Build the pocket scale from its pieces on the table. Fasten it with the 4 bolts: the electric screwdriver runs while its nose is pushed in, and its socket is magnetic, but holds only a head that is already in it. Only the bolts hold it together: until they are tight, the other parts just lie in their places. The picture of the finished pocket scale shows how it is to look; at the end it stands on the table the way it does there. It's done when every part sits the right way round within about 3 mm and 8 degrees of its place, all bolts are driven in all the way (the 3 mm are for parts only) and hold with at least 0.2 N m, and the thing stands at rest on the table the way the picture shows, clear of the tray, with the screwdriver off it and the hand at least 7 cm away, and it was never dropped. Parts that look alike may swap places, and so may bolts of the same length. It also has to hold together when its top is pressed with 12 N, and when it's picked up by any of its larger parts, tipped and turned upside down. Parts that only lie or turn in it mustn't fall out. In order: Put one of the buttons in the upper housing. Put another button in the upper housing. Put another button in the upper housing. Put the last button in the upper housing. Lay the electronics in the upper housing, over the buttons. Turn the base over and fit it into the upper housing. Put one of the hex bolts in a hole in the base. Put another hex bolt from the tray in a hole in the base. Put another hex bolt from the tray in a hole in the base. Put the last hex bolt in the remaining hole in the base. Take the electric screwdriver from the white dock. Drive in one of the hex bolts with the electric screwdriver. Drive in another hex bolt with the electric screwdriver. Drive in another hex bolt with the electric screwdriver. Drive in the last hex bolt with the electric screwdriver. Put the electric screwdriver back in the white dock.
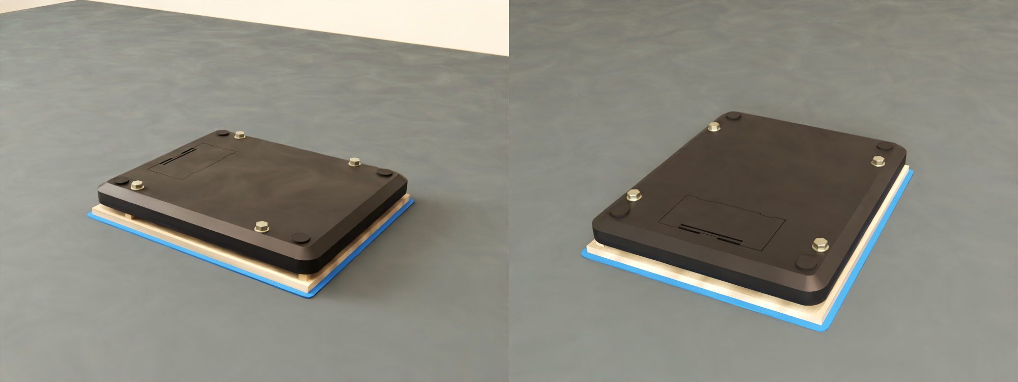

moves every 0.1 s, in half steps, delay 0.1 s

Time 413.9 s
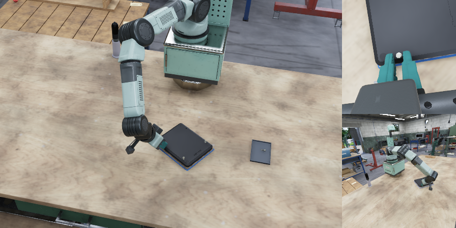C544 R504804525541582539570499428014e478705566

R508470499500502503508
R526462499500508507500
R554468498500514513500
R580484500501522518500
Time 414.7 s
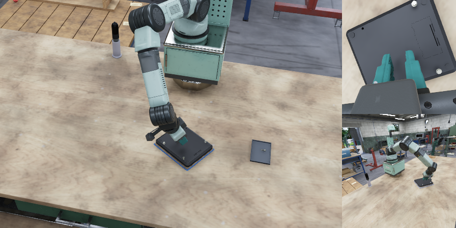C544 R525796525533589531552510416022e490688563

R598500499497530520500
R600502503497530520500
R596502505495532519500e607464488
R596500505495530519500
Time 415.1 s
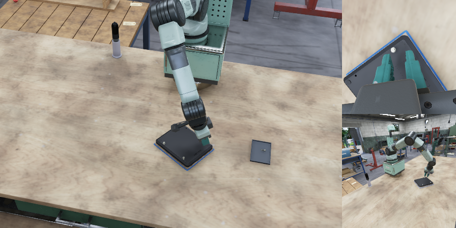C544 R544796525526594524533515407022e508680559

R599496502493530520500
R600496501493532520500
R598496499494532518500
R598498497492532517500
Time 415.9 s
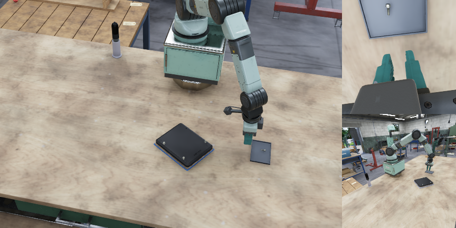C544 R589796525507600505480506402022e557673563

R563508503493522510500
R540516500496512505500
R517516498498506503500
hold
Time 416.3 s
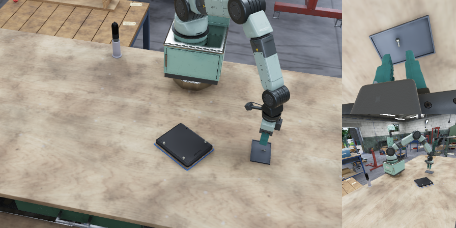C544 R603797525500600500464500407022e573676568

R500502500498500499500
hold
hold
hold
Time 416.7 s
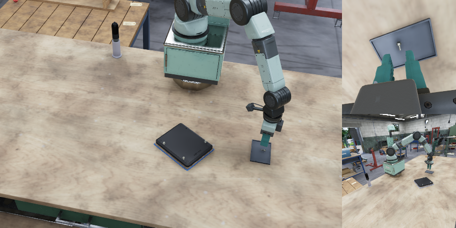C544 R604798525500600499463499407022e574677569

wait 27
R501506498500500500497
R501518498
R501530498
R501538498500502500500
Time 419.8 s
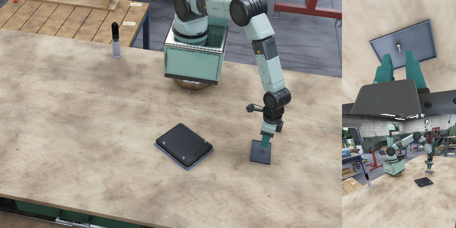C544 R604800525500600499464499407022e574678568

R501536498
R500528500
R500518500500500500497
R500512500
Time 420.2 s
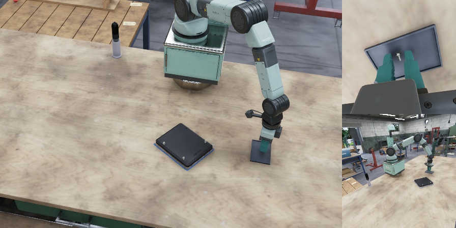C544 R604807525500600499463499407019e575684566

R500508500
hold
R500502500500500500497
hold
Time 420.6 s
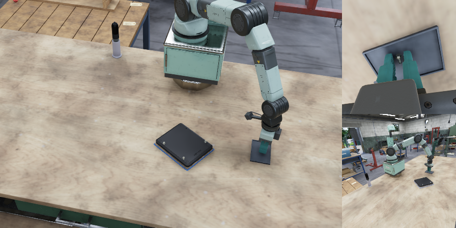C544 R604809525500600499463499407016e576685566

R500502500500500500497
hold
R500500500500500500497
hold
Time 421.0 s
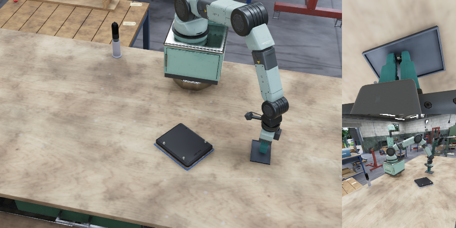C544 R604809525500600499463499407010e576686566

hold
hold
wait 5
Re484502491
hold
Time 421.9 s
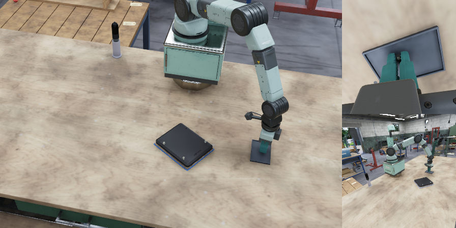C544 R604809525500600499463499407009e576686566

hold
R500494500
R500484500
R500478500500492500500
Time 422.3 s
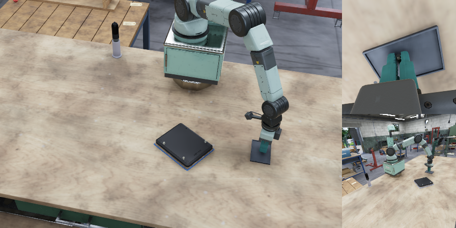C544 R604808525500600499463499407009e574685565

R500474500500472500500
R498480499500454500500
R500488497500442500500
R501498498500436500500
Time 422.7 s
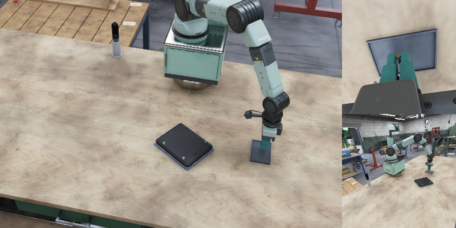C544 R604804525500600499486499401009e571682565

R502500497500434500500
R500500497500436500500
R500500497500436500500
R500504500500440500500
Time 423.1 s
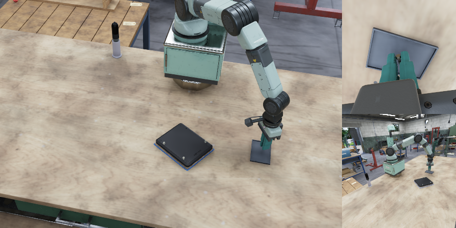C544 R604803524501600499528499404009e567683562

R501508498500450500500
R500514500500466500500
R500520500500482500500
R500518500
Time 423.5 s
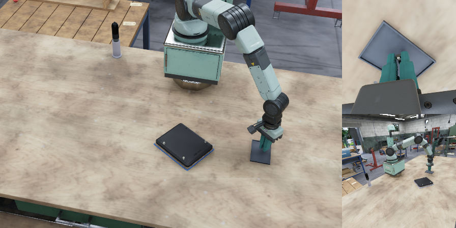C544 R604806524501600499562499421009e564685560

hold
hold
hold
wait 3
R501504498
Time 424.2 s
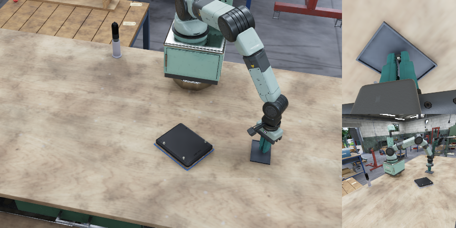C544 R604807524501600499562499422009e564687559

R501506498
R501508498
R500506500500500500506
hold
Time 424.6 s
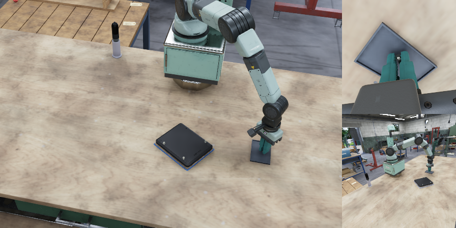C544 R604808524501600499562499422009e564688559

hold
R500502500
hold
hold
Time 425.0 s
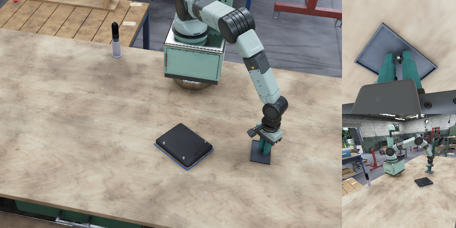C544 R604809524501600499562499422015e564688559

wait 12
R500496500
R502486501
R503472502496500505508
R508454506485500519500
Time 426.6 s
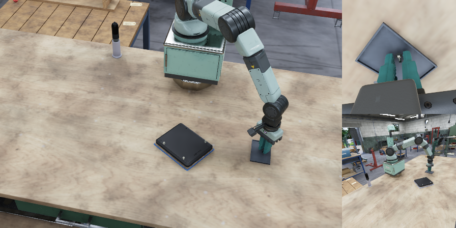C544 R604807524500600499562499422015e564687559

R513442510475498533500
R518440513466500545500
R517454510465500543500
R511482506477500527500
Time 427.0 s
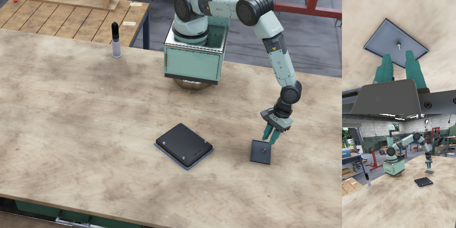C544 R607796526476595480563499422023e580679572

R503506502490500513500
R500512500
R500504500499500502500
hold
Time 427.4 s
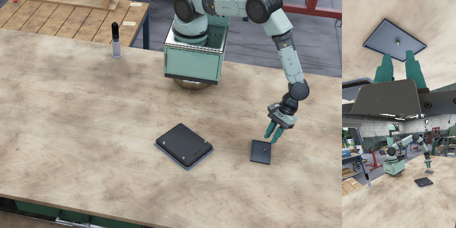C544 R608796527468591473563499422023e590680579

hold
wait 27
R498502499499500502495
R495510496494500508500
R490518493488500516500
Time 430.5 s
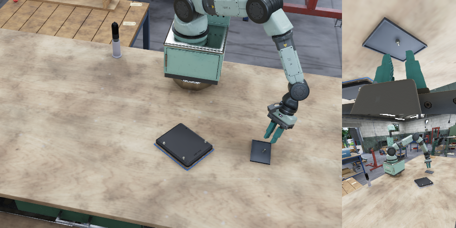C544 R608796526467590472563499422022e590680579

R484526488482498524497
R481528485478498526500
R484526488480498523500
R488524489484500518500
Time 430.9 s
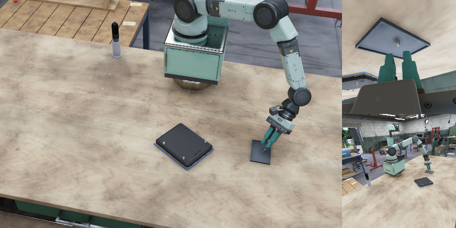C544 R604802524453579461564499423015e598689583

R495520494492500511500
R498518499
R500512500
R498508499
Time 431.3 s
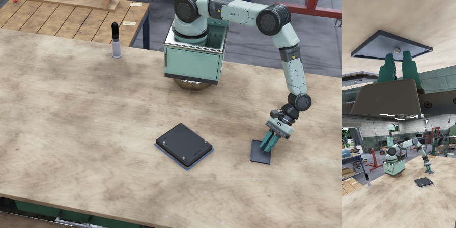C544 R603806523448573457564500423015e603697586

R500506500
R500506500
R500504500
R500502500
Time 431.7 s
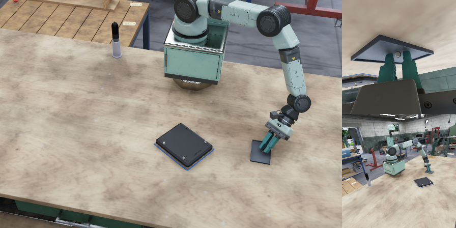C544 R603807523448573457564500423015e603699586

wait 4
Re495500494
hold
hold
hold
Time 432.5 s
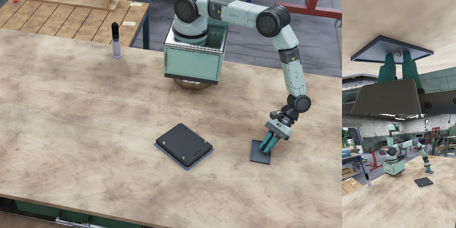C544 R603807523448573457564500423015e602699585

hold
hold
R500502500500500500495
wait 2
R500502500500500500497
hold
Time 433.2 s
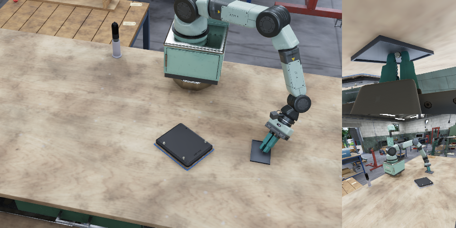C544 R603807523448573457564500423009e602699585

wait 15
R502496501503500492500
R504486501511500486500
R496470505516506472500
R487456510520518457500
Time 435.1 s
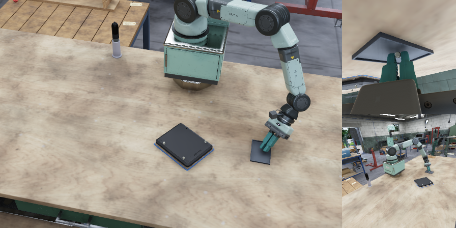C544 R604806523451577459564500423008e600695583

R471460515507534458500
R453476519487552468500
R437488523475564476500
R436492522472568481500
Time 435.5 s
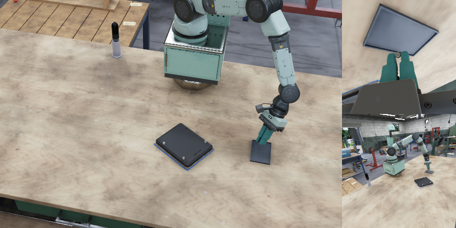C544 R598799526467590471542486410008e590679580

R436494522472568481500
R435494523470568480500
R435494523470566480500
R436494522470568480500
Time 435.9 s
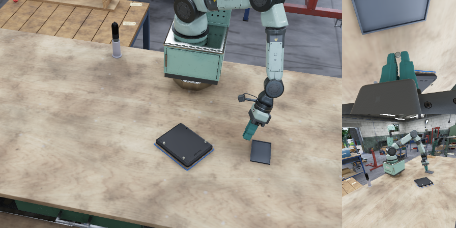C544 R584798531466589469492464407008e594674587

R436492522470566480500
R435492523469566479500
R435492523469564479500
R436492522469564479500
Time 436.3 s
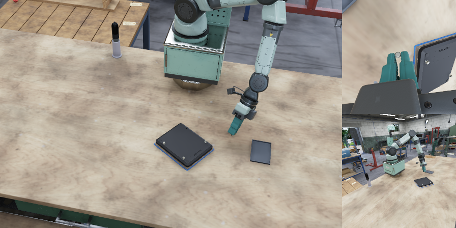C544 R570796536464587467444451433008e599674594

R435492523469564479500
R434494520470562477500
R434494520468562476500
R433496522468564476500
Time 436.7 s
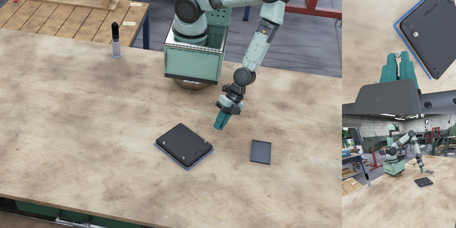C544 R556795540462586464414453479008e602675597

R436496524468564476500
R440494522468562476500
R439492521467562475500
R437492523465562473500
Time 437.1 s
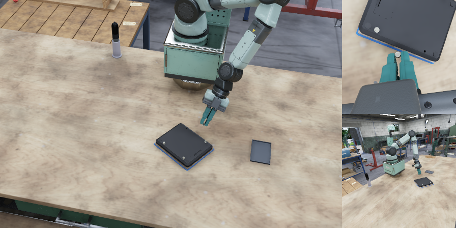C544 R542794545461584463409471531008e600675594

R446504522470552477500
R460526517478540483500
R472538511486526489500
R486536505
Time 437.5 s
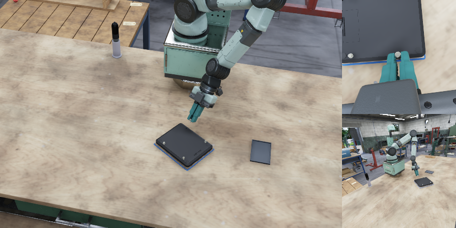C544 R531795549459582460426497567008e593676586

R496526499500502497500
R500512500
Re506506502
hold
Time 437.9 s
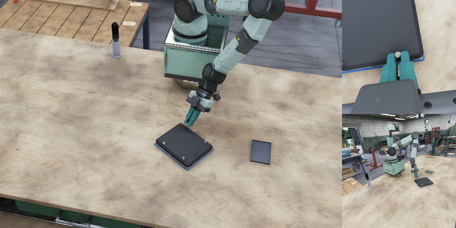C544 R529800550460582460430500571008e592681581

hold
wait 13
R498502499
hold
R498506499
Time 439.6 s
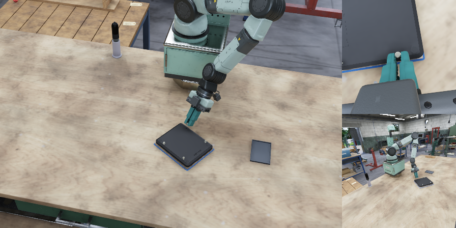C544 R529801550460582460430500571008e593681581

R500508497
R500508500
R500506500
R500504500
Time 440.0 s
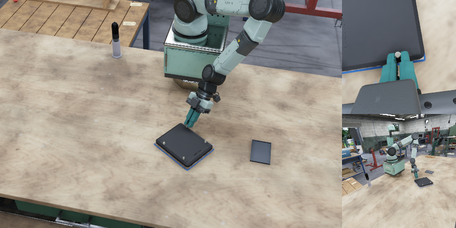C544 R529802550460582460430500571008e593683581

R500504500
hold
R500502500
hold
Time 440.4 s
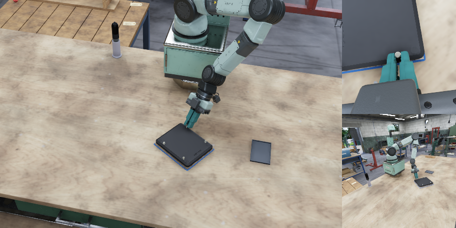C544 R529803550460582460429500571008e593684580

R497502500
hold
R498500499
hold
R498500496
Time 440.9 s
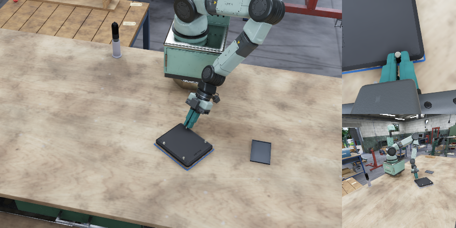C544 R529803550460582460429500571008e593684580

R500502497
hold
R502502501
hold
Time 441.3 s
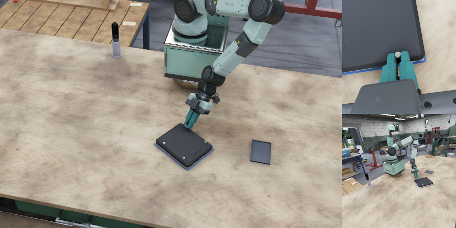C544 R529803549460582460430500571008e593684580

hold
hold
hold
hold
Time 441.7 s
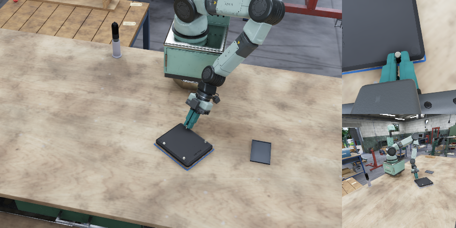C544 R529803549460582460430500571008e593684580

Re444468465
hold
hold
R500500500500500500500
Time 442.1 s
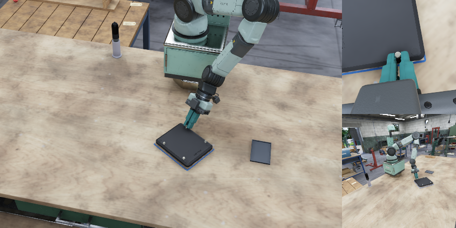C544 R529803549460582460430500571008e586680575

hold
hold
hold
hold
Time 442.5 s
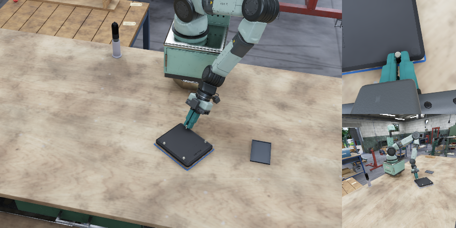C544 R529803549460582460430500571008e586680575

hold
hold
R499502502
R499504502
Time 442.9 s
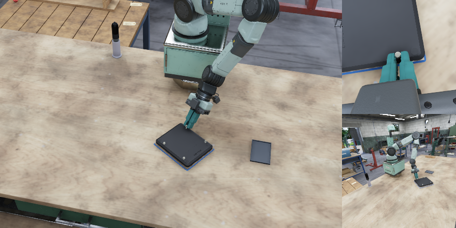C544 R529803549460582460430500571008e586680575

R500504503
R502504501
R502502501500500500506
hold
